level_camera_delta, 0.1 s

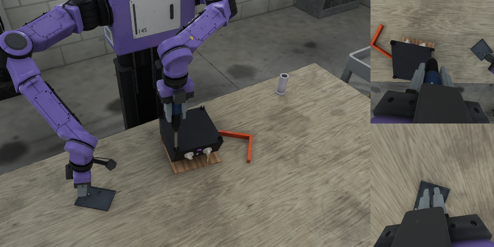R -327 882 628, -18 98 -5, -28 0 96, 11. L -23 649 736, 0 100 0, -94 0 -33, 34. Base. Camera 919, 1 68 73, 100 -1 0

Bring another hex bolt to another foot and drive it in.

R500500500 L501483499500500500466 B500500500
